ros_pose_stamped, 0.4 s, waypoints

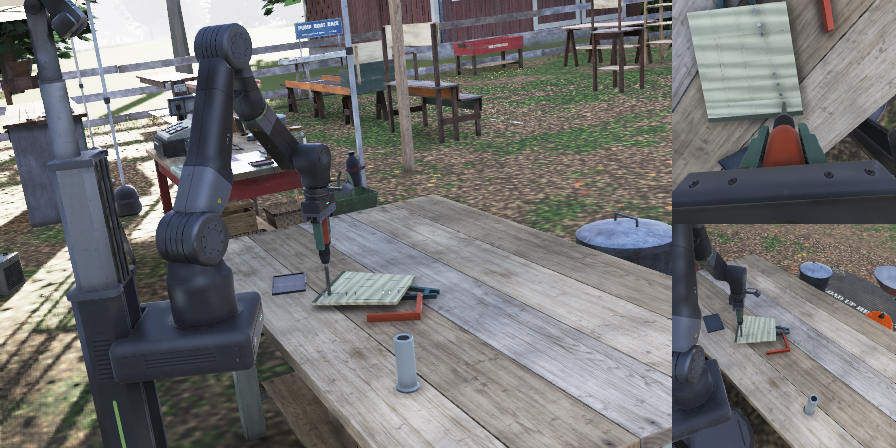R 325 311 172, 0 0 -100, -36 -93 0, 36. Base. Camera 412 -1543 740, -3 96 -27, 99 -1 -11
pose: {position: {x: 0.3254, y: 0.3109, z: 0.1717}, orientation: {x: -0.983, y: 0.183, z: 0.002, w: 0.001}}
gripper: {position: 0.0364}
base: {forward: 0.0000, left: 0.0000, turn_left: 0.000}

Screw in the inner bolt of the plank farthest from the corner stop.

pose: {position: {x: 0.3253, y: 0.3105, z: 0.1661}, orientation: {x: -0.983, y: 0.184, z: 0.002, w: 0.002}}
gripper: {position: 0.0000}
base: {forward: 0.0000, left: -0.0001, turn_left: 0.000}
